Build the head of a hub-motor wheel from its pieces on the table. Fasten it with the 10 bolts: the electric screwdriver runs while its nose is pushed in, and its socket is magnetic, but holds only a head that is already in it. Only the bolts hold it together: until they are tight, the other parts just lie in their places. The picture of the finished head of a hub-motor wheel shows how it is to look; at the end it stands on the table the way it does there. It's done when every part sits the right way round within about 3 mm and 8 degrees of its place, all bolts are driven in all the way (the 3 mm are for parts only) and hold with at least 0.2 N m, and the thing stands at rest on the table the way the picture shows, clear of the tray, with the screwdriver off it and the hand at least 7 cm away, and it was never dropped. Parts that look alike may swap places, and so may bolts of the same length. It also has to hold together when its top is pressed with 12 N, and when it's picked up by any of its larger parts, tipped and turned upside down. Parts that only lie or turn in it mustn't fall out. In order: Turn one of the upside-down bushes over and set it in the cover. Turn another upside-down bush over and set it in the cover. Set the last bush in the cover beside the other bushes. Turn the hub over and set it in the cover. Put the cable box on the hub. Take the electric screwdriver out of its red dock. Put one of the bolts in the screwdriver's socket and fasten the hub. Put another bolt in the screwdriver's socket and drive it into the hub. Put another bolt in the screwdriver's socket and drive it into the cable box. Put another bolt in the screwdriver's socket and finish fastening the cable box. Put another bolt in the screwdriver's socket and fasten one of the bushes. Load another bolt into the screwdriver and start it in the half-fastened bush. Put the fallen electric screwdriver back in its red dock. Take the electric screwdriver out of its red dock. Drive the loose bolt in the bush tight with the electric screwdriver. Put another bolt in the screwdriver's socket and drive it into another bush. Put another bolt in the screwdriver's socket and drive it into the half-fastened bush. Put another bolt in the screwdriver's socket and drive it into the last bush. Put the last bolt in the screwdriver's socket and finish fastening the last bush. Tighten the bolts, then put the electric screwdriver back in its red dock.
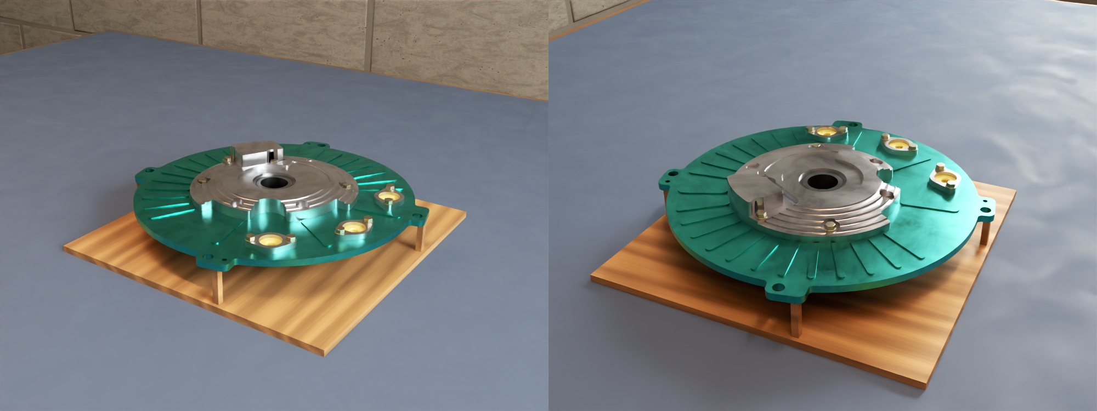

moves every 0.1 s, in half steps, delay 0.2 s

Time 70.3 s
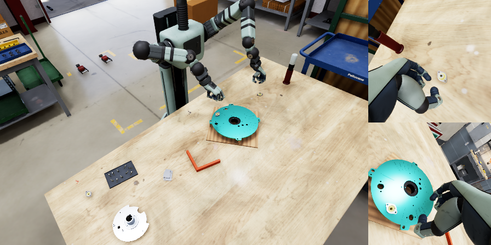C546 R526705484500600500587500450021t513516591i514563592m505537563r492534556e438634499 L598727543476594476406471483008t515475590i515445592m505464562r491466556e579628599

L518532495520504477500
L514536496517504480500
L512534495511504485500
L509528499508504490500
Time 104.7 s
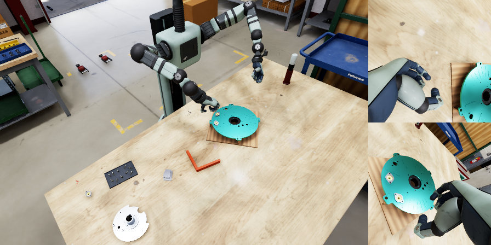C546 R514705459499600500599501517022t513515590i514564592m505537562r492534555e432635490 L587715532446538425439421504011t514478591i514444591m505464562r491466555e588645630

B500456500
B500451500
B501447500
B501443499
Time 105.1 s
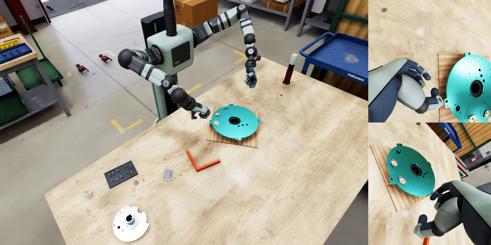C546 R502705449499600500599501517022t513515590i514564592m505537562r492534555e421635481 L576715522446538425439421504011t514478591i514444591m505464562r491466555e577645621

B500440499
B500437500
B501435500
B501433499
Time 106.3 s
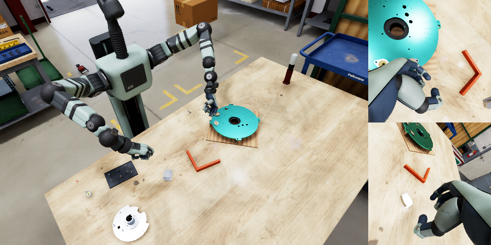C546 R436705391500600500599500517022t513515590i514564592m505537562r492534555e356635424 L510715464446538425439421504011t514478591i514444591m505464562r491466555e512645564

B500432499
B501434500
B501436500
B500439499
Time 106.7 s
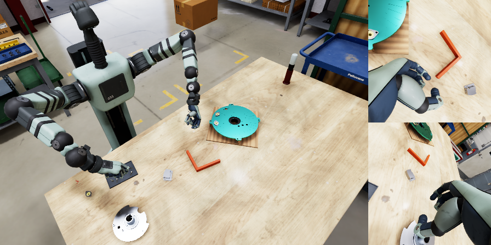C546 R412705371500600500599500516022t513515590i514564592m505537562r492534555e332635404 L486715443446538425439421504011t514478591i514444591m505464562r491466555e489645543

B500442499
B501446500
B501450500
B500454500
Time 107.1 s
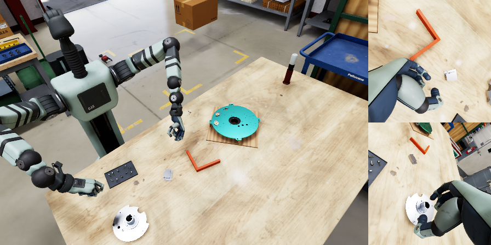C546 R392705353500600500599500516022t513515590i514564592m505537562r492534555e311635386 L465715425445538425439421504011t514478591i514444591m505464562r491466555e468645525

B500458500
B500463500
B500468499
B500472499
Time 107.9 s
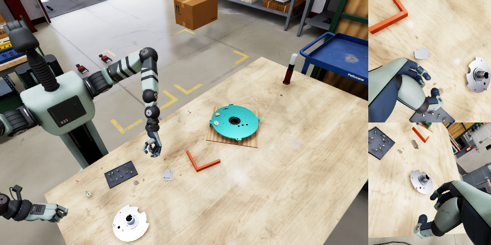C546 R365705330500600500599500516022t513515590i514564592m505537562r492534555e285635363 L439715403445538425439421504011t514478591i514444591m505464562r491466555e442645502

hold
hold
hold
hold
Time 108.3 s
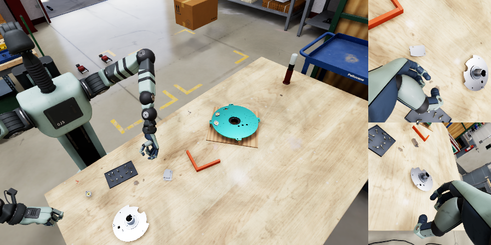C546 R364705329500600500599500516022t513515590i514564592m505537562r492534555e284635362 L438715401445538425439421504011t514478591i514444591m505464562r491466555e441645501

hold
hold
hold
hold
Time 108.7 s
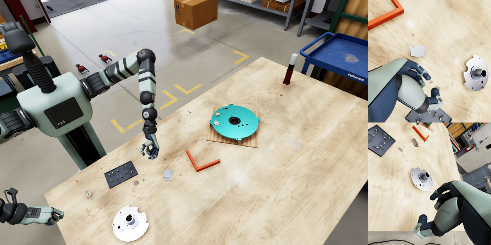C546 R364705329499600500599501516022t513515590i514564592m505537562r492534555e284635362 L438715401445538425439421504011t514478591i514444591m505464562r491466555e441645501

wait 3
L500498500t500503500i500497500
L501498498499502496500t499507500i499493500
L502498494499504491500t499507501
L502498488496506486500t499505500
L502496480496508480500
L502496475495510475500
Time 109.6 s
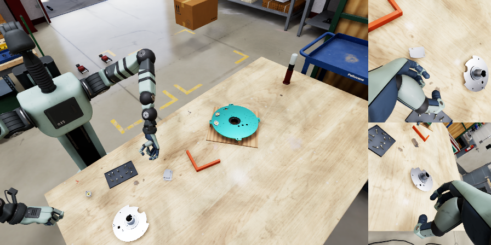C546 R364705329499600500599501516022t513515590i514564592m505537562r492534555e284635362 L438715401445540426436423506020t514483591i514438591m505463562r491466555e441645500

L499494470495514471500
L496496467493516468500
L492498468493516468500
L488500471495516471500
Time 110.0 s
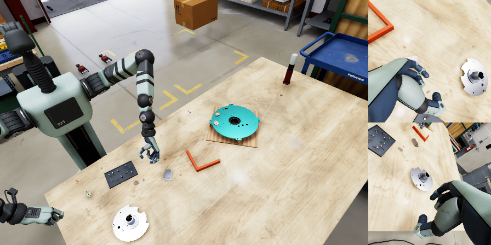C546 R364705329499600500599501516022t513515590i514564592m505537562r492534555e284635362 L439714395447547429424436514022t513485591i513437591m505463562r491466555e440643495

L486502472495518471500
L484502472493518468500
L484504472495518469500
L482502471497520472500
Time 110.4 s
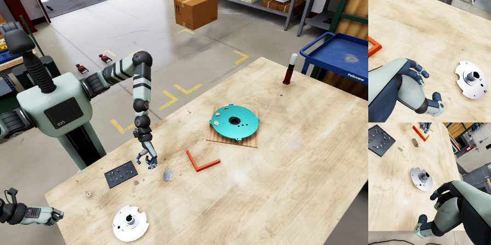C546 R364705329499600500599501516022t513515590i514564592m505537562r492534555e284635362 L437715388450556434414456527023t513485591i513437591m505463562r491466555e439641487

L483500474496520473500
L482502477496520473500
L480504479496522473500
L477502480496522473500
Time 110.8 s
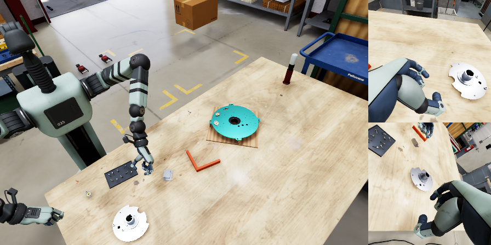C546 R364705329500600500599500516022t513515590i514564592m505537562r492534555e284635362 L434716382454565439412477541023t513485591i513437591m505463562r491466555e437640480

L475502481496522473500
L474504483498524474500
L471504484498526474500
L470504484498526474500
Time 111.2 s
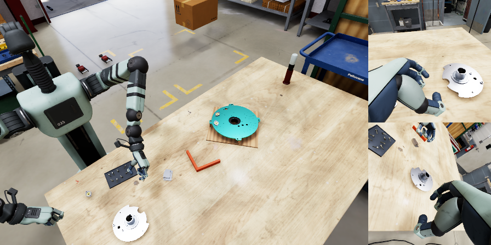C546 R364705329500600500599500516022t513515590i514564592m505537562r492534555e284635362 L429717377459573445417496556023t513485591i513437591m505463562r491466555e435640474

L469506486500526475500
L469506486499526477500
L468504488499526477500
L468504489501526477500
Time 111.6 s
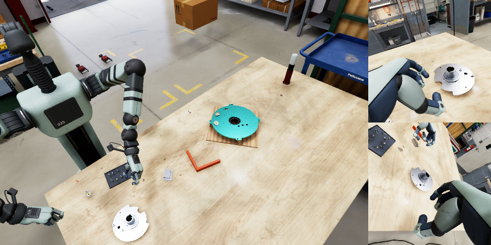C546 R364705329500600500599500516022t513515590i514564592m505537562r492534555e284635362 L423719373464580453431511572023t513485591i513437591m505463562r491466555e433639468

L467504491500528479500
L464506495500528479500
L463506498500530479500
L461506496502530480500
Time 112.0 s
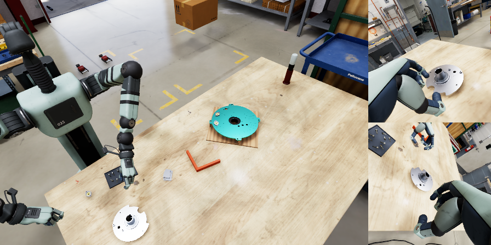C546 R364705329500600500599500516022t513515590i514564592m505537562r492534555e284635362 L415721370470587461453522585023t513485591i513437591m505463562r491466555e430638462

L463506496504528480500
L461506498504530480500
L460506500504530482500e487502481
L460508502503530484500
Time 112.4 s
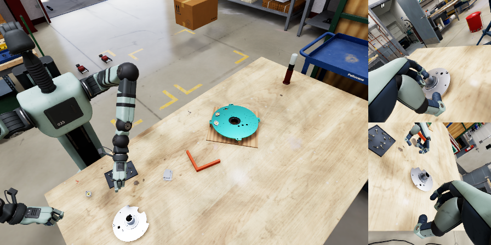C546 R364705329500600500599500516022t513515590i514564592m505537562r492534555e284635362 L408723369475591468474525593023t513485591i513437591m505463562r491466555e427637458

L457508503505530485500
L455508502505530485500
L453510502505532485500
L453512503505532485500
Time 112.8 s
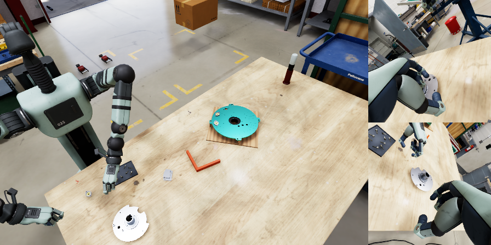C546 R364705329500600500599500516022t513515590i514564592m505537562r492534555e284635362 L399725369481595477499524597023t513485591i513437591m505463562r491466555e423637454

L451512507507532485500
L446514512509532486500
L444516511508532488500
L446518512508532488500
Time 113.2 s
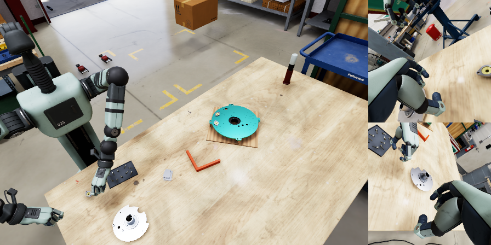C546 R364705329500600500599500516022t513515590i514564592m505537562r492534555e284635362 L389728370488598485526518595023t513485591i513437591m505463562r491466555e417635448

L449520513508532488500
L451522515509530490500
L455524517509526492500
L462524515506522494500
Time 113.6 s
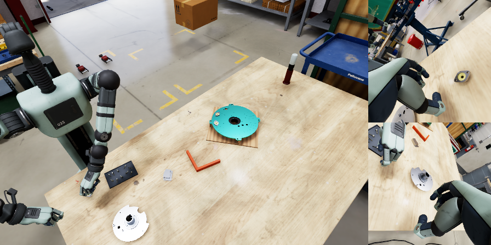C546 R364705329500600500599500516022t513515590i514564592m505537562r492534555e284635362 L377732372495600494550508586023t513485591i513437591m505463562r491466555e410635442

L469522511504516495500
L478518510503510497500
L487510508
L494504504500502500500
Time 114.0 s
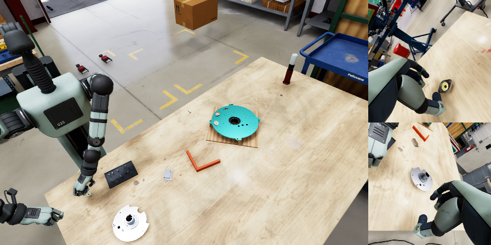C546 R364705329500600500599500516022t513515590i514564592m505537562r492534555e284635362 L369737375500600500564501577023t513485591i513437591m505463562r491466555e404637437

hold
L501498503
hold
hold
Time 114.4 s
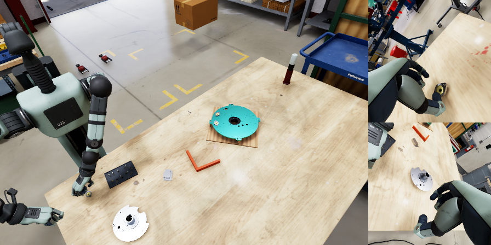C546 R364705329500600500599500516022t513515590i514564592m505537562r492534555e284635362 L367739376500600501566500575023t513485591i513437591m505463562r491466555e403638436

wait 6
L501502503
L504508501
L504514499
L507520498
L507524498
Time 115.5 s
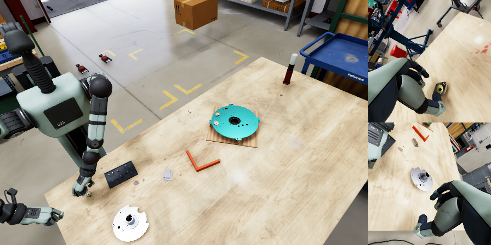C546 R364705329500600500599500516022t513515590i514564592m505537562r492534555e284635362 L367740376500600501566500576023t513485591i513437591m505463562r491466555e403639436

L506524500500498500500
L504522501
L499518502500500500500
L497512501
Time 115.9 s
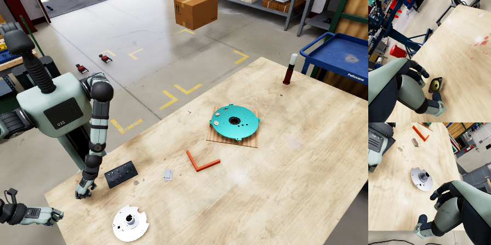C546 R364705329500600500599500516022t513515590i514564592m505537562r492534555e284635362 L369745375500600501565499576023t513485591i513437591m505463562r491466555e404643434

L499508502
L499502502
hold
L499498502
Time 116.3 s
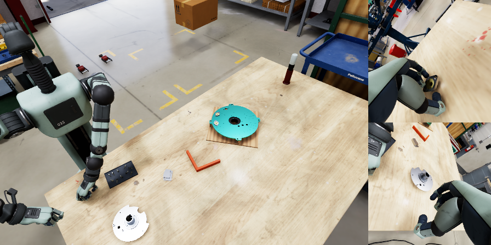C546 R364705329500600500599500516022t513515590i514564592m505537562r492534555e284635362 L368748375500600501565499576023t513485591i513437591m505463562r491466555e404645433

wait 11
L501498503
L501496503
Lt500497500i500503500
Lt501495500i501505500
L501498503
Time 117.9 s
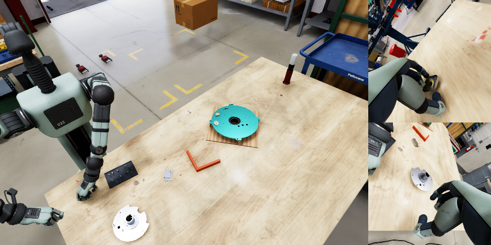C546 R364705329500600500599500516022t513515590i514564592m505537562r492534555e284635362 L368748374500600501565499576023t513485591i513437591m505463562r491466555e404645433

Lt501497500i501505500
Lt500498500i500505500
Lt500498500i500505500
Lt500501499i500501499
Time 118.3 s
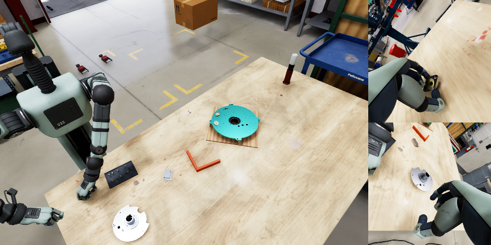C546 R364705329500600500599500516022t513515590i514564592m505537562r492534555e284635362 L369748374500600501565499576015t514481591i514442591m505463562r491466555e404645433

Lt500498498i501502498m500500498r500500499
Li501503498m500500497r500500498
Lt500496499i500504499
Lt500497500m500500497r500500498
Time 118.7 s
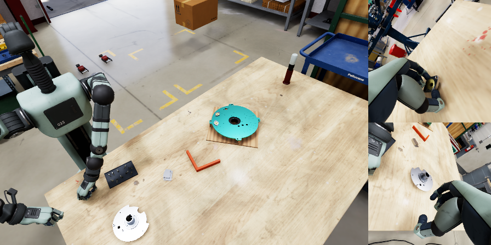C546 R364705329500600500599500516022t513515590i514564592m505537562r492534555e284635362 L369748374500600501565499576014t514480590i515444591m505463561r491466555e404645433

Lr500500498
Lm500500497r500500498
L499498502r500500498
L499494502m500500497r500500498
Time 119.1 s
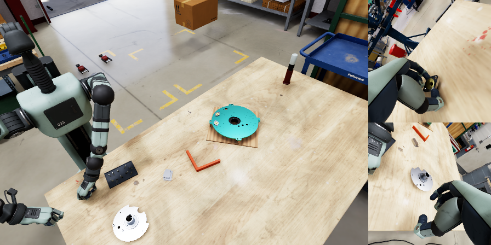C546 R364705329500600500599500516022t513515590i514564592m505537562r492534555e284635362 L369748374500600501565499576013t514479591i514444591m505463558r491466552e404645433

L499486502r500500498
L503472503m500499498r500499498
L506458506
L515446511r500499499
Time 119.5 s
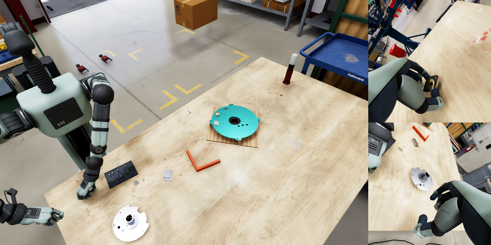C546 R364705329500600500599500516022t513515590i514564592m505537562r492534555e284635362 L368747374500600501565499576013t514479591i514444591m505463555r491466550e404644433

L522440516
L535442522
L546446528
L554452534e534470549
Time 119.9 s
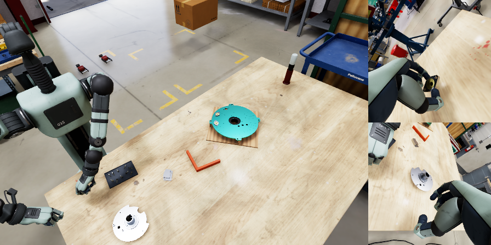C546 R364705329500600500599500516022t513515590i514564592m505537562r492534555e284635362 L372734377500600501565499576013t514479591i514444591m505462554r491465548e406633441

L558458540
L562462543
L563464546
L567470545
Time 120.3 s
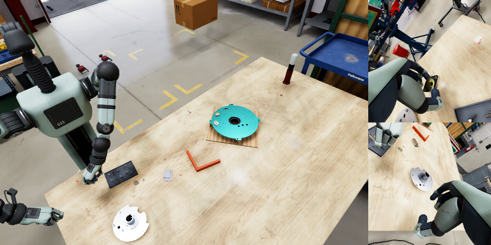C546 R364705329500600500599500516022t513515590i514564592m505537562r492534555e284635362 L383725383500600501565499576013t514479591i514444591m505462554r491465548e412628450

L570476544
L561482539
L546486534
L530490524
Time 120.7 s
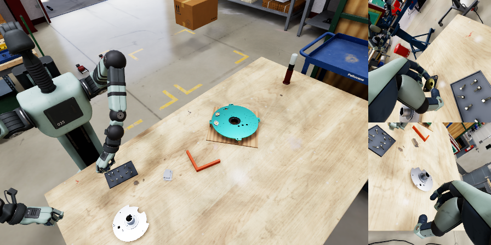C546 R364705329500600500599500516022t513515590i514564592m505537562r492534555e284635362 L398719392500600501565499576013t514479591i514444591m505462554r491465548e418623462

L518494516
L508498509
hold
hold
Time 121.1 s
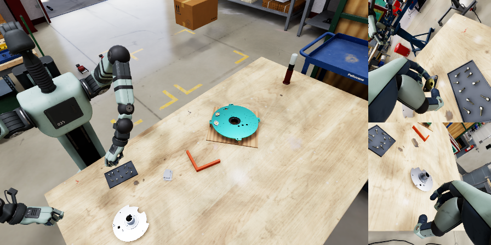C546 R364705329500600500599500516022t513515590i514564592m505537562r492534555e284635362 L405717398500600501565499576013t514479591i514444591m505462554r491465548e420622468

hold
hold
B501503500
B503513500
B505527500
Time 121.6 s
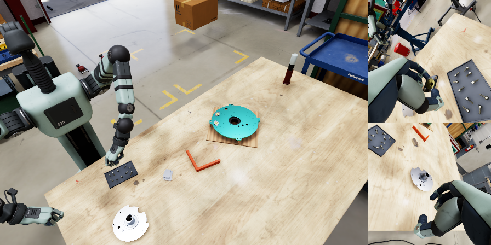C546 R364705329500600500599500516022t513515590i514564592m505537562r492534555e284635362 L406717398500600501565499576013t514479591i514444591m505462554r491465548e420622469

B508541500
B511551500
B512556501
B512557501
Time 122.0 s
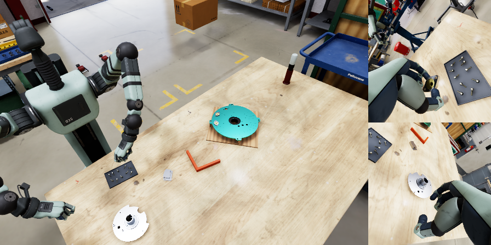C546 R376705336500600500599500516022t513515590i514564592m505537562r492534555e294635367 L417717404500600501565499576013t514479591i514444591m505462554r491465548e430622474

B511554500
B509548500
B507539500
B505526500
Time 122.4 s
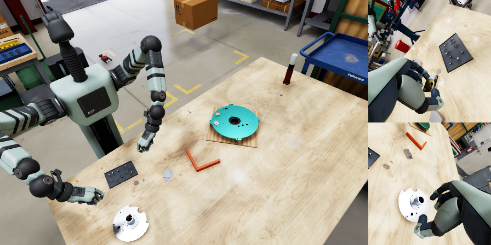C546 R401705349499600500599501516022t513515590i514564592m505537562r492534555e320635382 L443717418500600501565499576013t514479591i514444591m505462554r491465548e456622489

B503512500
hold
hold
hold
